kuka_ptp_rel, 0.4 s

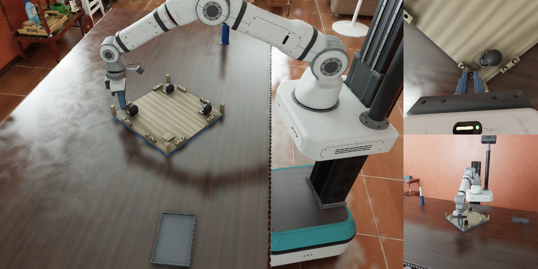R joints 14 62 59 0 59 167, 744 -176 37, 0 0 -100, 3 100 0, 13. Torso joints 455. Base. Camera 612 829 776, -13 -72 -68, -99 17 0

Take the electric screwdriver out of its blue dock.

PTP_REL {A1 0.02, A2 -0.69, A3 -0.16, A4 -0.01, A5 0.85, A6 -0.02}
